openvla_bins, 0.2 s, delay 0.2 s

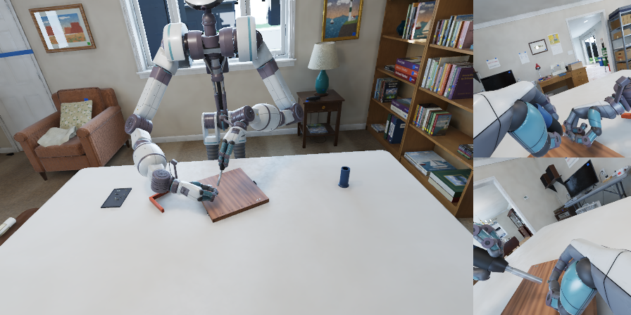R -93 155 1182, 83 10 54, 47 40 -79, 0, tips 24 49 133, 28 65 135, 9 55 84. L -54 20 1165, -25 96 13, 9 -11 99, 21, tips 22 -36 153, 34 -79 154, 9 -76 154. Base. Camera 760, -9 -87 -49

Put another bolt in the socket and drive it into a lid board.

130 126 129 128 128 128 0 128 128 128 128 128 128 128 128 128 128 128 128 128 128 128 13 128 128 128 128 128 128 128 128 128 128 128 128
